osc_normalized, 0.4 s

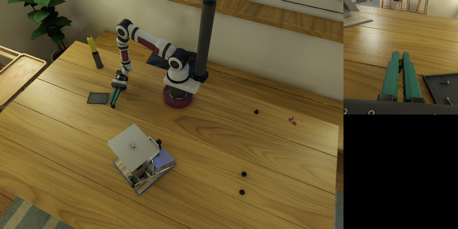R 214 -303 38, 97 16 -19, 17 -99 1, 6. Camera 768 315 1054, -51 -23 -83, -41 91 -1

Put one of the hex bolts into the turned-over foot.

[-0.001, 0.009, -0.023, 0.000, 0.000, 0.000, 1.00]
